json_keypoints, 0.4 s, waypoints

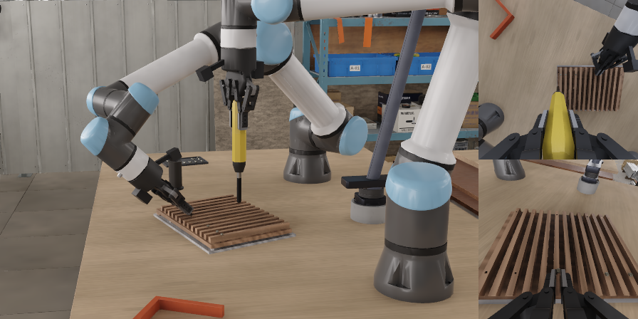R 479 18 63, -69 -20 -69, -36 93 9, 6. L 362 155 298, 1 -1 -100, 36 -93 1, 29. Camera 569 1569 539, -14 -96 -23, -99 15 0
{"right": {"points": [561.8, 41.7, 146.5, 483.3, 5.4, 62.3, 474.0, 29.9, 64.6]}, "left": {"points": [361.0, 155.4, 418.1, 370.7, 131.7, 298.4, 352.9, 177.3, 297.9]}}

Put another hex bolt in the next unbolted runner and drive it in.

{"right": {"points": [561.3, 41.4, 149.4, 483.3, 4.7, 64.8, 473.7, 29.8, 67.1]}, "left": {"points": [361.1, 155.4, 419.2, 369.0, 136.2, 299.4, 354.7, 172.9, 299.0]}}
